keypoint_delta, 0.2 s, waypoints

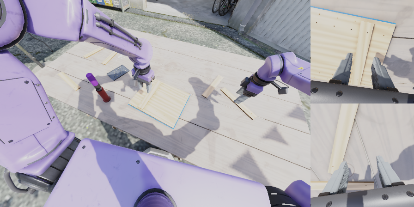R 456 468 316, 0 100 0, -53 0 -85, 58. L -54 440 354, 1 100 0, -86 1 50, 41. Base. Camera 1326, 0 86 51, 100 0 0

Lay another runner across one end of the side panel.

R572462498526501470473500526 L501500499498499502498500502 B500500500
